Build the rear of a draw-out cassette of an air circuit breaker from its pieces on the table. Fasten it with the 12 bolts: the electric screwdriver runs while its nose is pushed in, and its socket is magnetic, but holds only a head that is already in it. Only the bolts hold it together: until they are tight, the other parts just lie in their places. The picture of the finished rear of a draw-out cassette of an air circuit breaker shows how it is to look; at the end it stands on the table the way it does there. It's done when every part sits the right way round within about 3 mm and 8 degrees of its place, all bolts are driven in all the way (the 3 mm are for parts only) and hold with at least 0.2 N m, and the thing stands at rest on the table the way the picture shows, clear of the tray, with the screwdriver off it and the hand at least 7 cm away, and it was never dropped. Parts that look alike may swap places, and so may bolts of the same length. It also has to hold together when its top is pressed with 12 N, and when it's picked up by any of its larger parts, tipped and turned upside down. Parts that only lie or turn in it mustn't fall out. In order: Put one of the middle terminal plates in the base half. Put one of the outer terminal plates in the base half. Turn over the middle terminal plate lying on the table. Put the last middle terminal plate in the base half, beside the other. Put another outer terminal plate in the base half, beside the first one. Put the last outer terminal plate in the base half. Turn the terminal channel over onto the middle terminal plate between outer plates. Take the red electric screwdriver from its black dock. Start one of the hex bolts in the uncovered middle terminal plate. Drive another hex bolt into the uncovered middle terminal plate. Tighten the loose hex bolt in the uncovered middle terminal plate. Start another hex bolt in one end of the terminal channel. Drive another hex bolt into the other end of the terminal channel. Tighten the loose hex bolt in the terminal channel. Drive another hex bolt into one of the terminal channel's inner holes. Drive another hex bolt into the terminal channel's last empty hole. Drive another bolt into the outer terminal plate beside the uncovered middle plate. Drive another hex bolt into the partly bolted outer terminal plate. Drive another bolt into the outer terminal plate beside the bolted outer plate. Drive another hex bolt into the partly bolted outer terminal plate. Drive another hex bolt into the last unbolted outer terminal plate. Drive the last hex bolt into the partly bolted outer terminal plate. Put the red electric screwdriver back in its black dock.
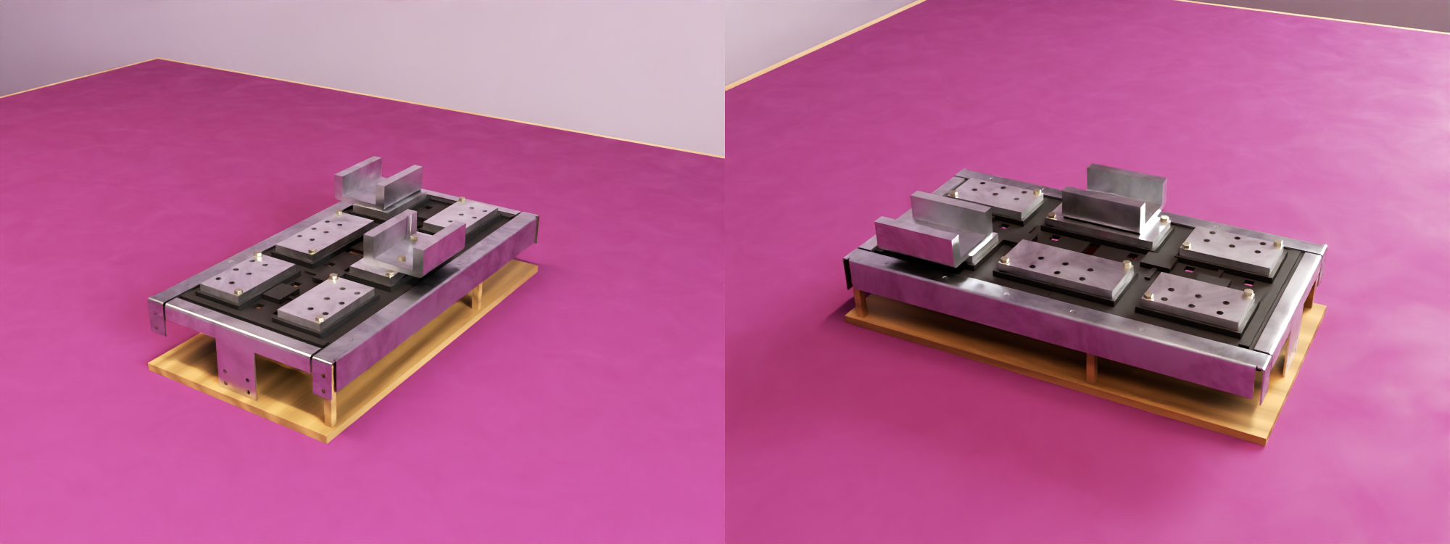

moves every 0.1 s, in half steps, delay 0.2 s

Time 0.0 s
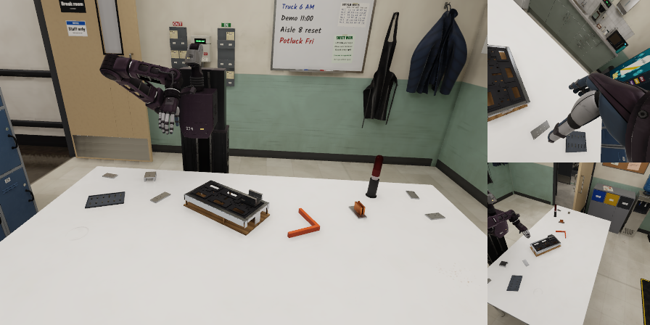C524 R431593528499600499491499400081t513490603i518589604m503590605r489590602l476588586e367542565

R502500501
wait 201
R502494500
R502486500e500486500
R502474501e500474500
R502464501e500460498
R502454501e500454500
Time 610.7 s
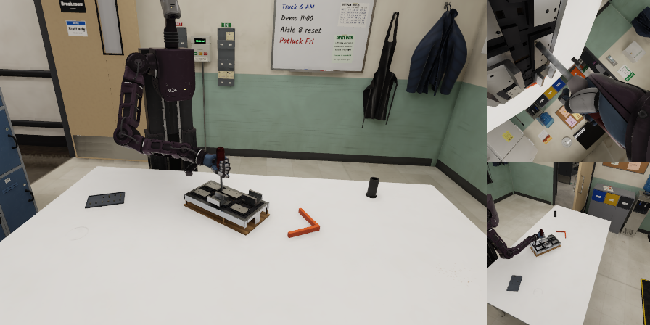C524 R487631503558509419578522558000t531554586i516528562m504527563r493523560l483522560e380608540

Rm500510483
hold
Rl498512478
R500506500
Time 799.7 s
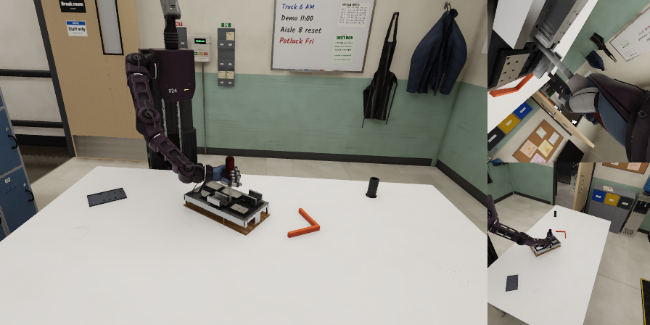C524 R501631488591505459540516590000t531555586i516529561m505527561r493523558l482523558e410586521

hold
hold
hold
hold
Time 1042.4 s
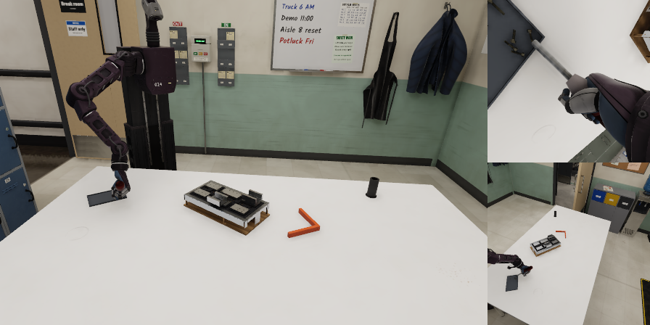C524 R374659497452558434578563499000t530553586i516529560m505527560r492524557l482524556e338568544

R496500517506516492500
R493500524510522489500
R491500531511528487500
R487500534511532485500l498511481
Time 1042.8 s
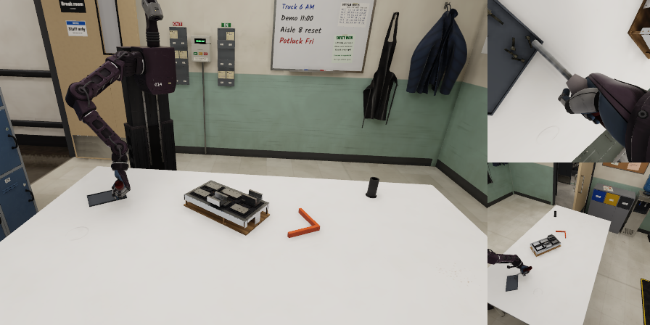C524 R374659499450561439579561495000t530553586i516529560m505527560r493524557l482524556e337568544

R486500536513534485500
R486500536513534485500m500511490
R488496538513534485500r499512488
R490494537513536485500
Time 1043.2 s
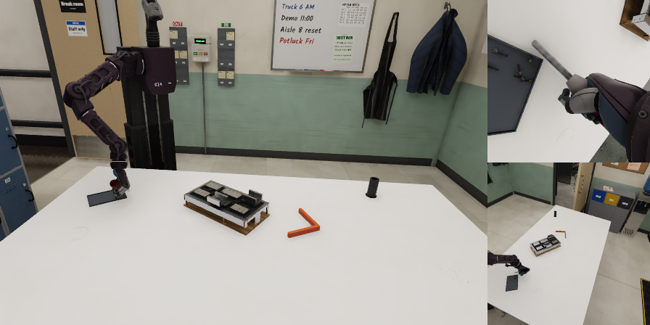C524 R371660505445570456582554482000t530553586i516529560m505527560r493524557l482523556e333567545

R490492537511536487500
R490494535511536487500
R491492533512536489500l499511480
R492494535514538489500e486488503
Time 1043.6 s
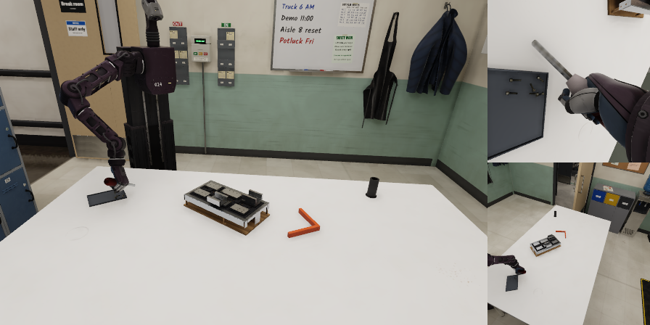C524 R368660513444579476581548466000t530553586i516529560m505528560r493524557l482523556e329566547

R492492537512538489500
R492494537512538489500r498512489
R492496535512536491500
R493496532512538491500m499510489
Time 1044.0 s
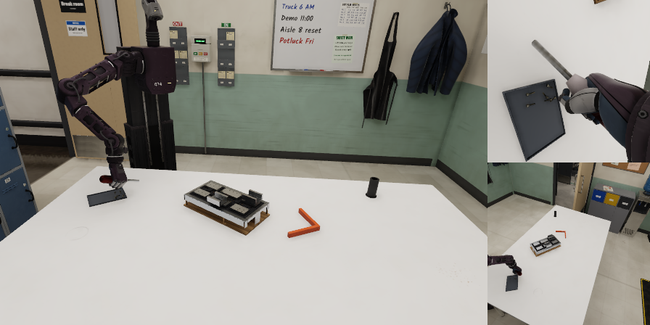C524 R366659520447585498574545450000t530553586i516529560m505528560r493524557l482523556e326564548

R495498532510538491500l500511480
R494500534510538491500
R493500532510538491500
R493498532511538493500
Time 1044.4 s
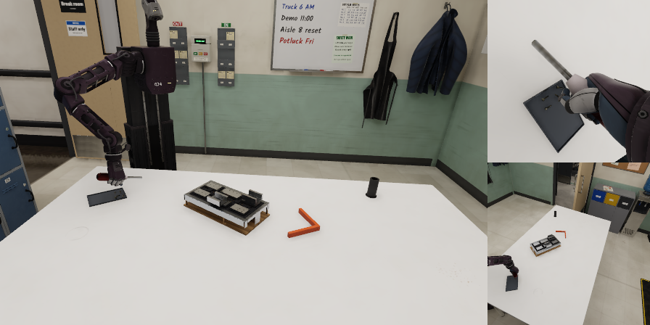C524 R365659527454587518561546435000t530553586i516529560m504527560r493524557l482524556e323564549

R497498531511538495500
R497498530509538496500
R497498530509538496500i502510486
R495496530509538496500
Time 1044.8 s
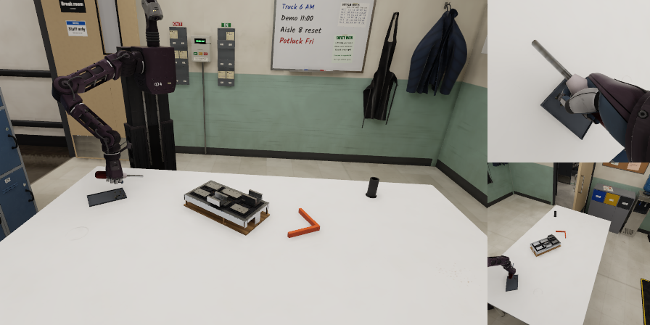C524 R363659534466587536544549425000t530553586i516529560m504527560r493524557l482524556e320563551

R495498530511538495500
R496498528510538498500l499511480
R497500530510538498500
R497500530510538500500
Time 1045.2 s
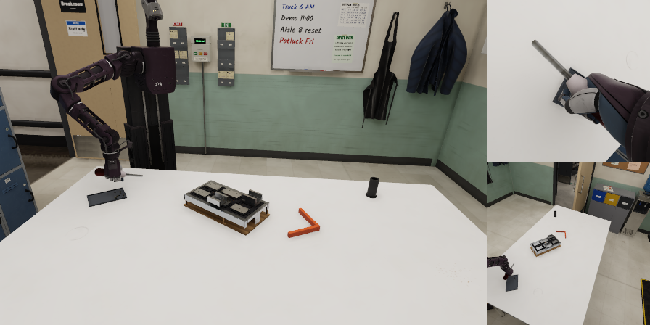C524 R362659540480585550524553419000t530553586i517529560m504527560r493524557l482524556e318563552

R496498528510538500500
R496498528510538500500
R496500528510538500500
R496500526509540502500r498512488
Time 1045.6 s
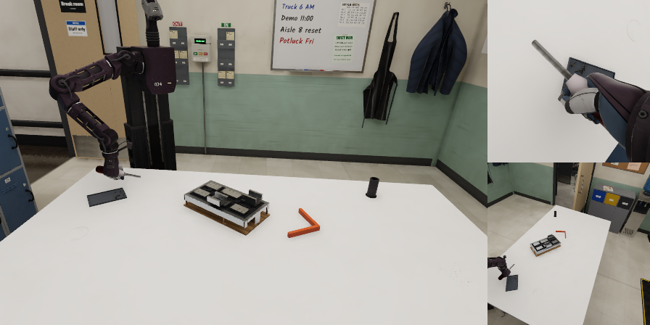C524 R362660546496581559502559419000t530553586i517529560m504527560r493524557l482524556e316562553

R496500526509540502500i501510486
R495500524509538502500
R495502524511538504500
R497502521511538504500m500511490
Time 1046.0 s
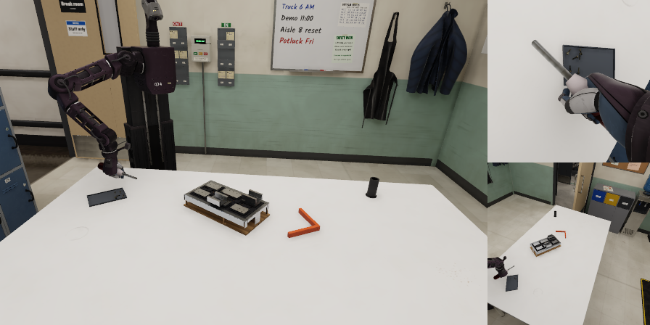C524 R361660551513576563481564426000t530553586i517529560m504527560r492524557l482524556e314562554

R495504522509538504500
R495504522509538504500r499512488
R495504522510538506500
R494504520510538508500l498511481e501498498
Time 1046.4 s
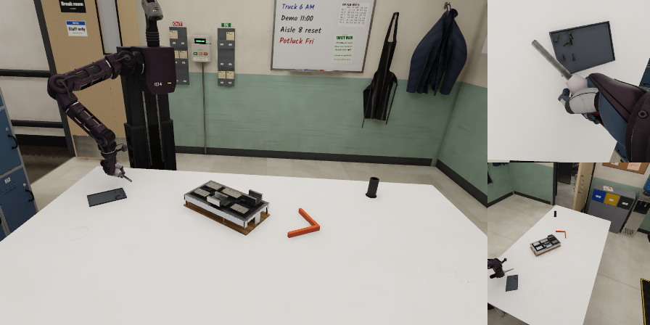C524 R360661556529572563461569439000t530553586i516529560m505528560r492524557l482524556e313562555

R494506520510538508500
R496508519510536506500
R496508519508532506500
R497508515505526505500
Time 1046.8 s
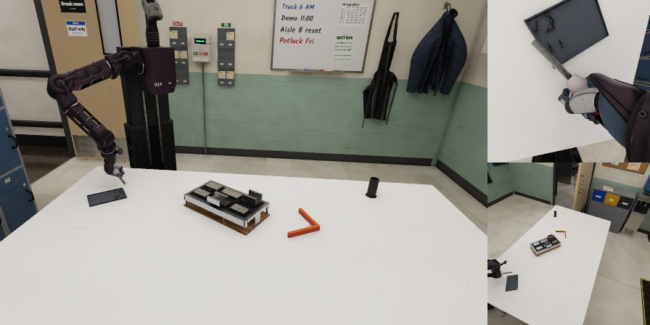C524 R359662560542569559444571457000t530553586i516529560m505528560r493524557l482524556e313562555

R498508511505520505500
R498512509505514503500
R501516504l499511481
R500514502
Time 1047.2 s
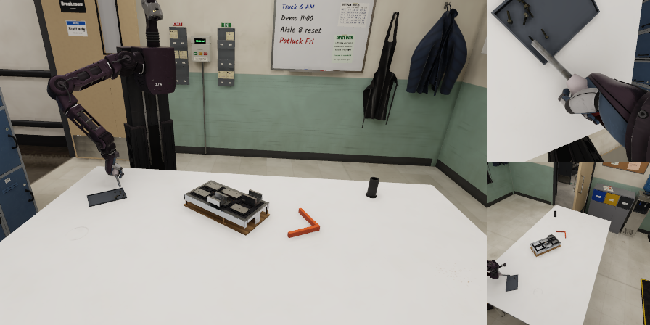C524 R358664563551568553434571473000t530553586i516529560m505528560r493524557l482523556e313563556

R500506502499500502500
Rm500510489
Ri501509485r498512489
hold
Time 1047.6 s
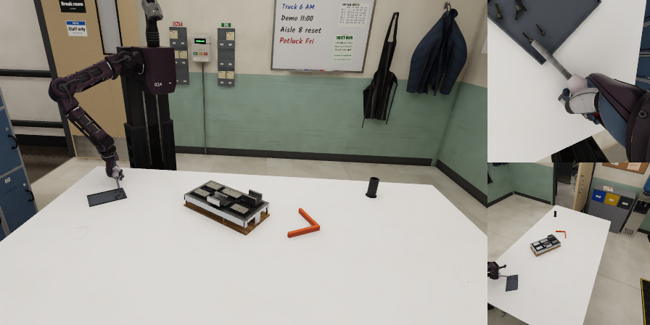C524 R358667564553567552433571476000t530553586i516529560m505528560r493524557l482524556e314565556

R502498500l500511480
hold
hold
hold
hold
Rr499512489
hold
hold
hold
hold
Rl499511480
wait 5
R502502500
R504510499500500502500m499511490
R504512499r498512488
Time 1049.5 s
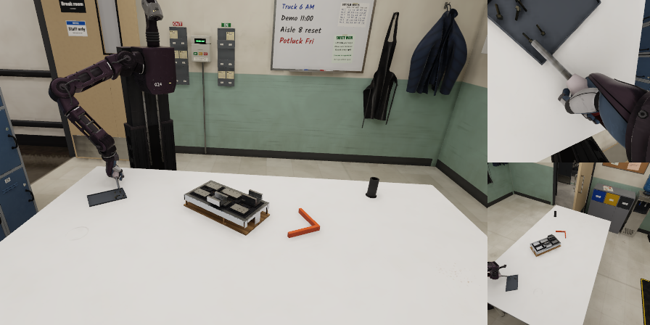C524 R358667563552568552433570476000t530553586i516529560m505527560r493524557l482524556e314565556

R504508499l498511481
hold
R502502500
R501504498
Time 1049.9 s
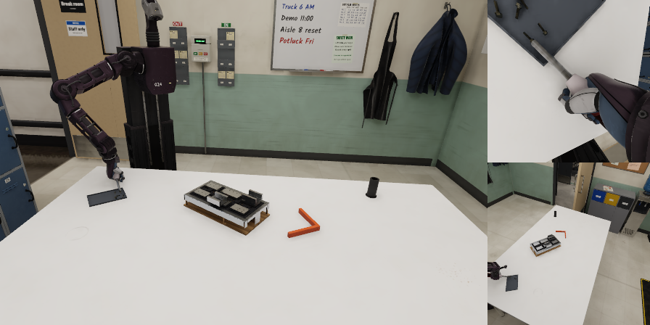C524 R359669563552568552433570476000t530553586i516529560m504528560r492524557l482524556e315567555

R503502495
R509500496502506501500i501510486
R520500497502512501500
R527500500502518501500r499512489l499511480
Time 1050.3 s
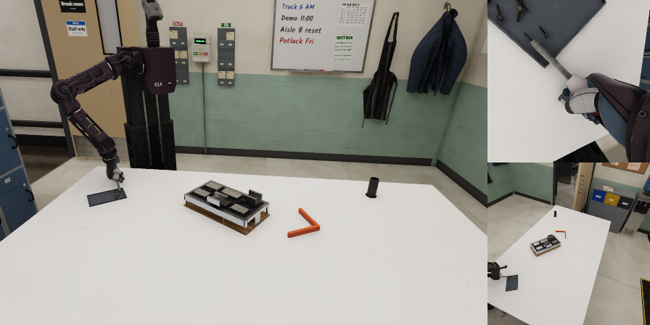C524 R359670562552568551433570475000t530553586i516529560m504528560r492524557l482524556e316567555

R529498499502520501500
R528498497502520501500
R528498495502520501500l500511480
R528498495502518500500
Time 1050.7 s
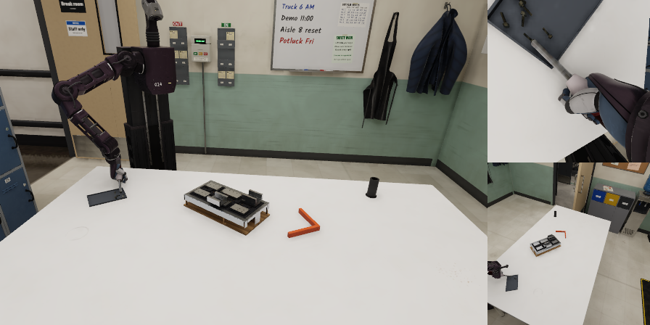C524 R364669561558568544430570484000t530553586i516529560m504528560r493524557l482524556e317568555

R528500495502518500500
R522500497502514500500m500510489
R512500499502508501500i502510486
R504500501
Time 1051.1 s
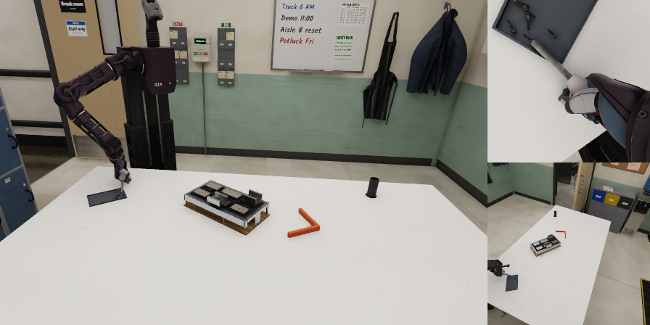C524 R370669560564568537429570494000t530553586i516529560m504528560r493524557l482524556e318570555

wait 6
Ri501510486
Rm500511490
hold
hold
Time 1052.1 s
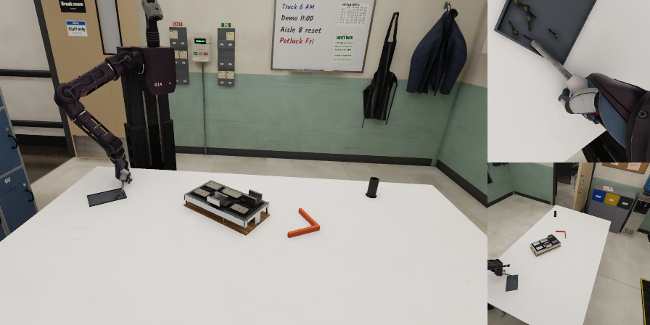C524 R370669560564568535429570495000t530553586i516529560m505528560r493524557l482524556e319570554

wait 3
Rl499511481
hold
R499500502502496500500
R490498500500488500500
R484498500498480500500
R479500499498478499500
R479500497498476499500
R474500494500472500500
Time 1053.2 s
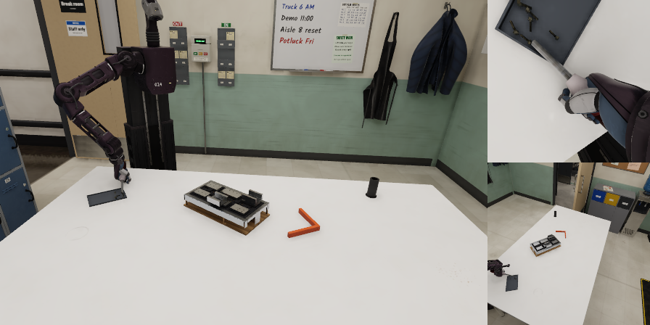C524 R368669560562568539430570489000t530553586i516529560m505528560r493524557l482524556e318570555

R473498490500470502500
R472498486500470502500
R474500484500468500500
R475500479500468500500
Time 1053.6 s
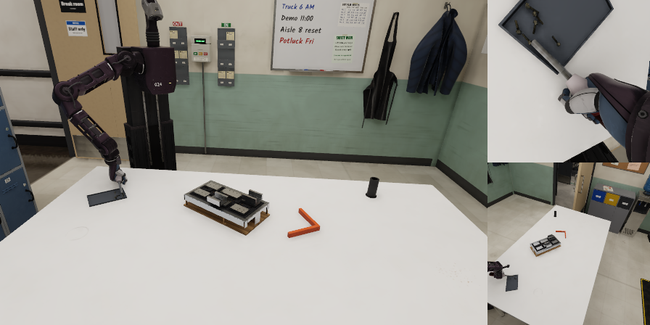C524 R363670558554568550434571475000t530553586i516529560m505528560r493524557l482524556e317568555

R479500482500474502500r498512488
R489498490500486502500
Rl498510481
hold
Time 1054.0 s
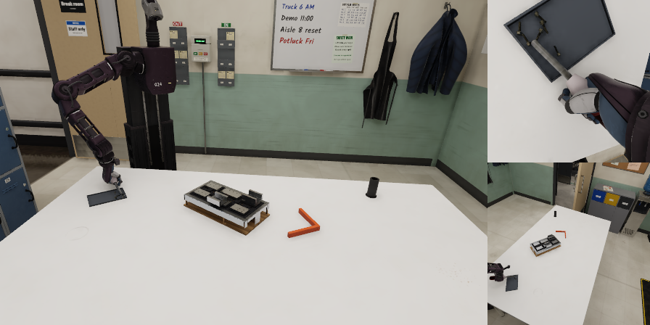C524 R357670555543568560441571462000t530553586i516529560m505528560r493524557l482524556e317568554

hold
Rm499510489
hold
Rr499512488
Rl500511481
hold
hold
Rl499511480
hold
hold
Rm500510490
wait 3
R500496502
R499490504
R499482504
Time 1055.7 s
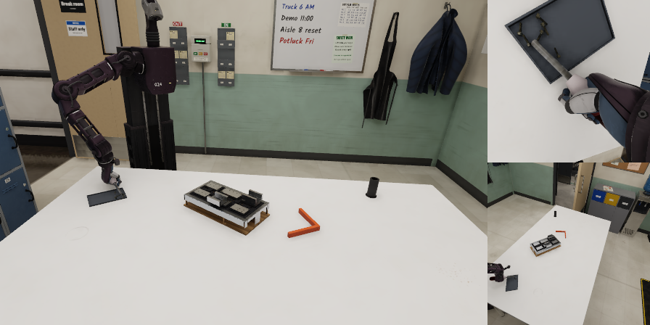C524 R357670554541568561441571461000t530553586i516529560m505527560r493524557l482524556e317568554

R497476507
R497474507
R497474505
R501478504
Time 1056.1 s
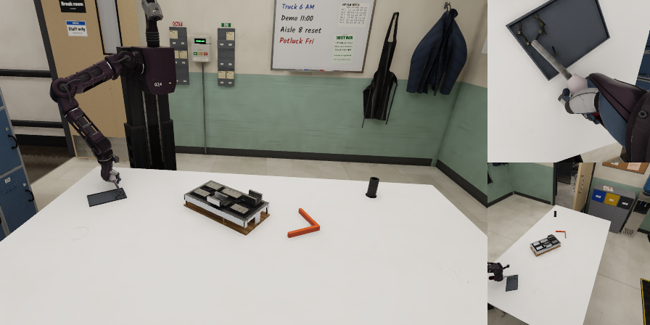C524 R356666555541568561441571461000t530553586i516529560m505528560r493524557l482524556e316566555

hold
hold
hold
R500498500498500500500
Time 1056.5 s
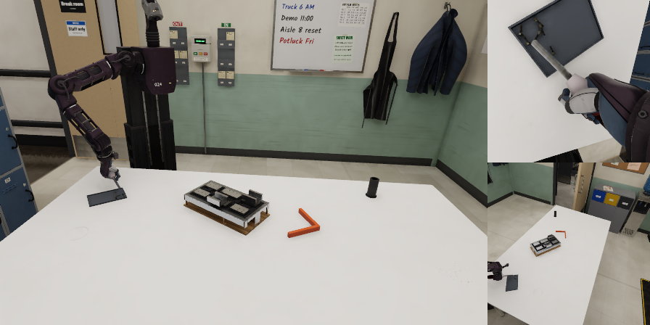C524 R356663556541568561441571461000t530553586i516529560m505528560r493524557l482524556e314563555

Ri502510486
R500498502
Rr498512489
hold
hold
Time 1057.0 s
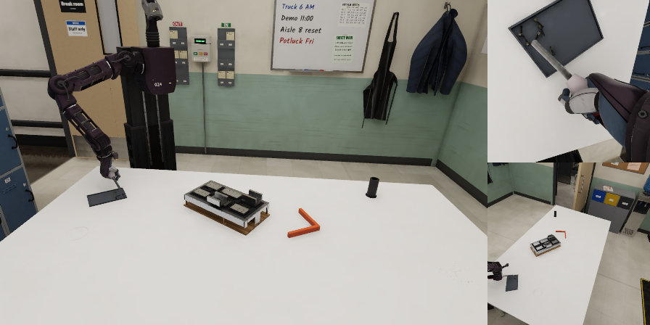C524 R356663556541568560441571461000t530553586i517529560m505528560r493524557l482524556e314563555

hold
Ri501510486
hold
hold
hold
hold
Rr499512488
hold
hold
Rm500510489
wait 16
Rr498512489l500511480
hold
hold
Rl499511480
hold
hold
Rm499510490
hold
hold
hold
hold
Rr499512488
hold
R502498500m500510490
R501498498498496500500
R503498495498490499500
R504498493495484497500
R508498492493480496500
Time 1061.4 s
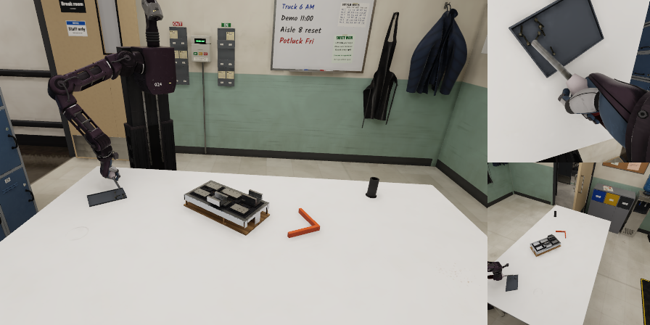C524 R356663555541568561442571460000t530553586i516529560m505528560r493524557l482524556e314563555

R508498490490474494500
R510498489490470494500
R509498488490466494500
R509498488490464494500e509498494
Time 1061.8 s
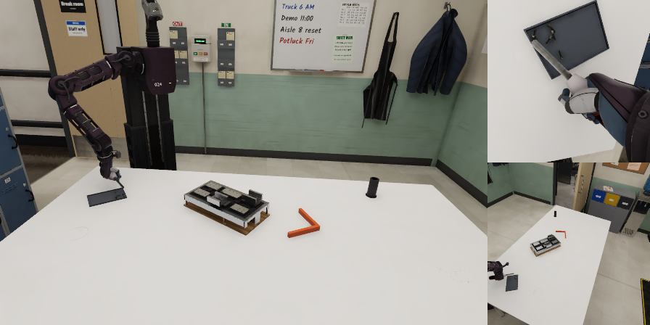C524 R357664554535569563450571450000t530553586i516529560m505528560r493524557l482524556e314563555

R507498486488462493500
R508498484488462493500l498510481
R506498484488464495500
R508496484489464496500
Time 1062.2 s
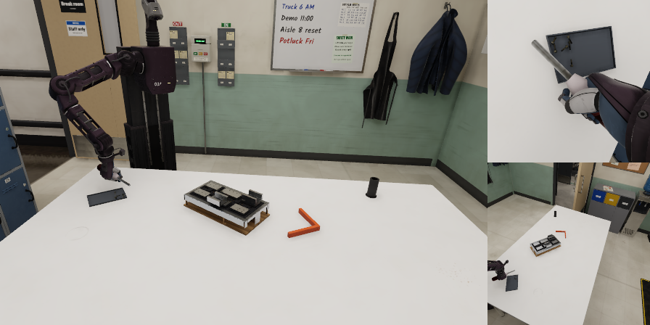C524 R358664550522572566469569435000t530553586i516529560m505528560r493524557l482524556e316563554

R508496484489464496500
R508496484489464496500
R506496482489464496500
R506496482489464496500m500510489l500511481
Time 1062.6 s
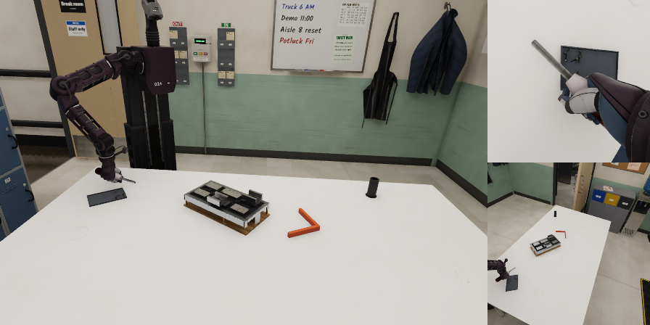C524 R360664547508576564490565424000t530553586i516529560m505528560r493524557l482523556e317563553

R506496484489462496500
R508496484487462497500
R508496484487464499500
R508496482487464499500
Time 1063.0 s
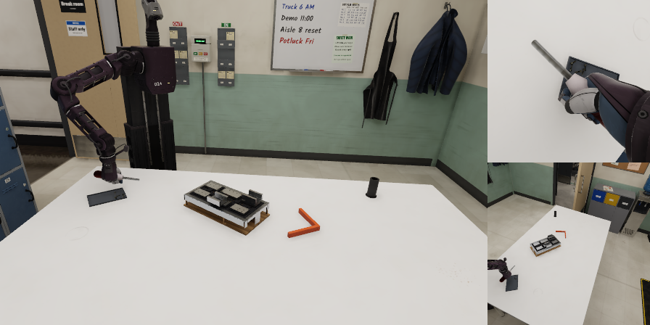C524 R360663543494581559513559420000t530553586i516529560m505528560r493524557l482524556e317564553

R508496480487464499500
R508496480487462499500
R508496480488462501500i501509485r498512489
R508496480488462501500
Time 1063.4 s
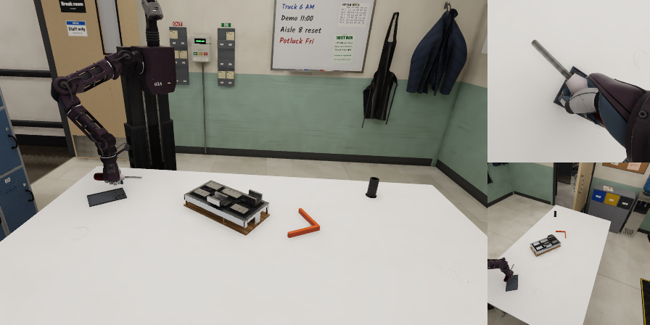C524 R362663538481585548534552422000t530553586i516529560m505527560r493524557l482524556e318564552

R509496479488464501500
R511496479488464501500
R511496479488464501500e512498491
R509498479486462501500
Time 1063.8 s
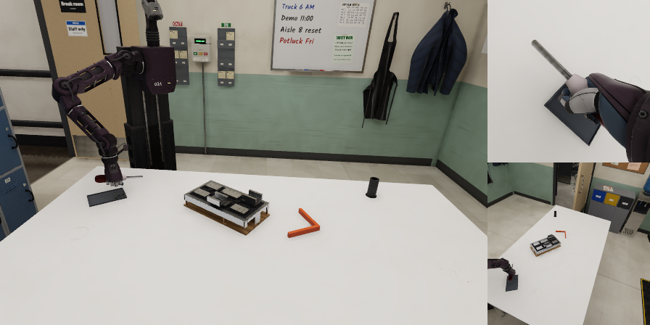C524 R363663533469589535554546430000t530553586i516529560m505527560r492524557l482524556e320564552

R511498479486464501500
R509498479486464503500
R509498477486464503500
R509498479486464503500
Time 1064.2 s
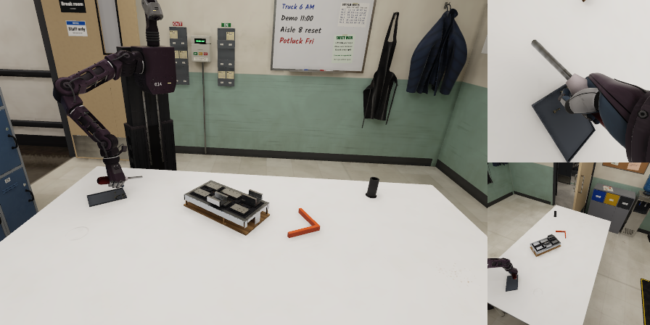C524 R365663528461591518570541442000t530553586i516529560m505527560r492524557l482524556e322564550

R511498479487464505500
R513498478487462505500
R513498478487462505500
R513496476487464505500
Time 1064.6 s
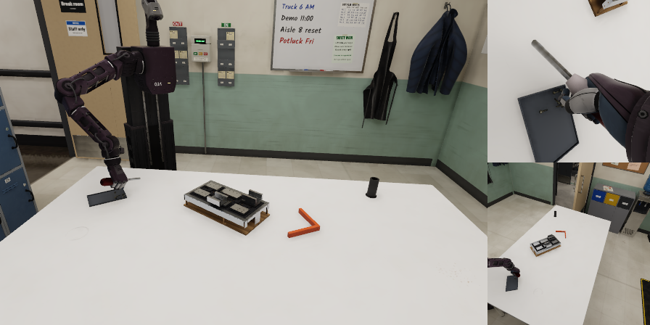C524 R367663523457590499582539458000t530553586i516529560m505527560r492524557l482524556e324565549

R513494476487464505500
R515494476485464506500
R515494478485464506500m499511490
R515494478485466506500r499512488
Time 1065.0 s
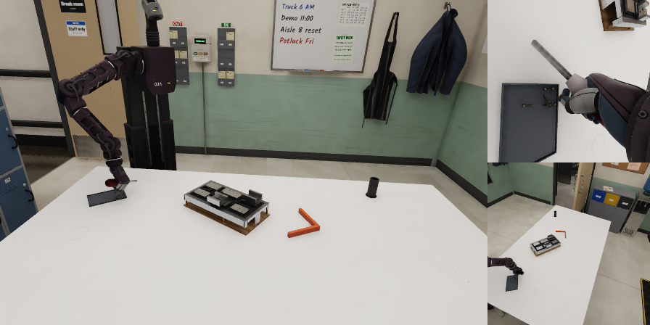C524 R370663518456587479589540478000t530553586i516529560m505527560r492524557l482524556e326566548

R515492478485466506500
R516492480485466508500
R516492480485464508500
R515490478485464508500
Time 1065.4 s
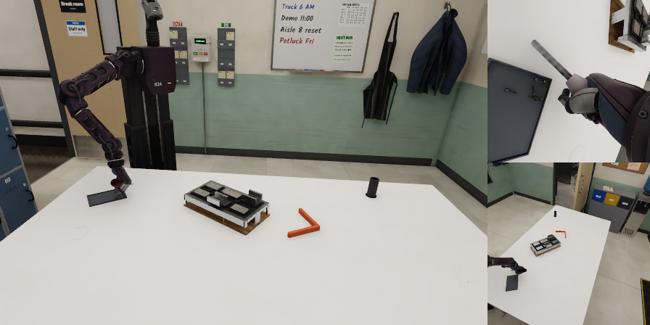C524 R373662512460582460591542496000t530553586i516529560m504528560r493524557l482524556e328566547

R516488480485466508500
R518488479485466508500
R520486481485466508500e516492490
R520486481484466510500
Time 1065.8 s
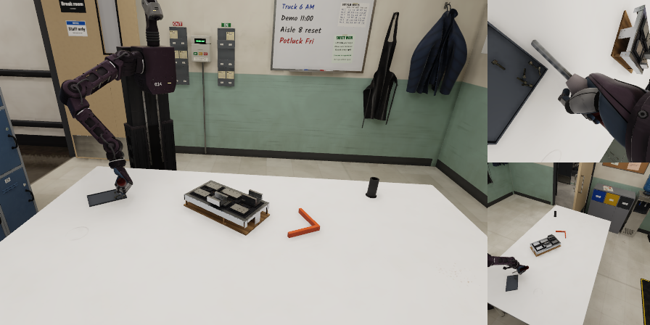C524 R376660507468575442587548514000t530553586i516529560m504528560r493524557l482524556e330566546

R520484481484466510500
R519484483486468510500
R517484484487472507500
R513488487489476507500m500510489
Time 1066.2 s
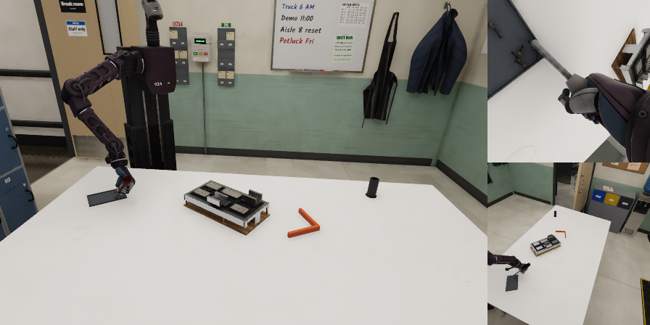C524 R380658503479566428578556528000t530553586i516529560m504528560r493524557l482524556e333565545

R510496489493484504500
R507504494495490503500
R503512497499494502500l499511481
R502514500
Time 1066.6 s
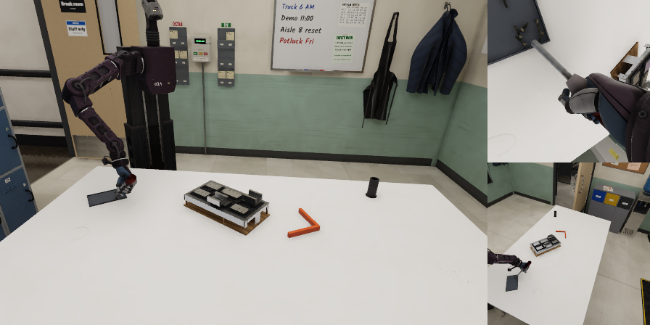C524 R383656499489559420570562536000t530553586i516529560m505527560r493524557l482524556e335564544

R500510502
hold
hold
hold
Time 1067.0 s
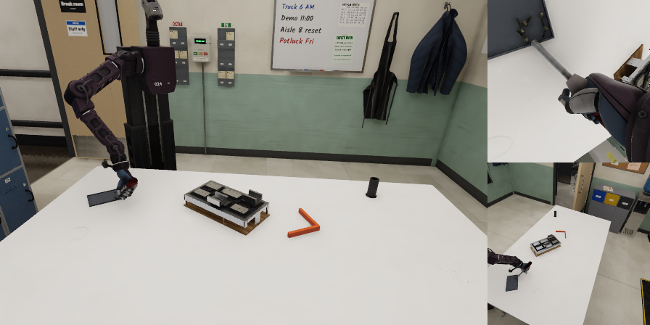C524 R384659498490558419568563537000t530553586i516529560m505527560r493524557l482524556e337566544

Rm500511490
Rr498512489
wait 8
Rl498510481
hold
hold
hold
Rl499511481
hold
hold
R497496503496504501500l499511481
R490492502487512505500
R486488501478518509500l500511480
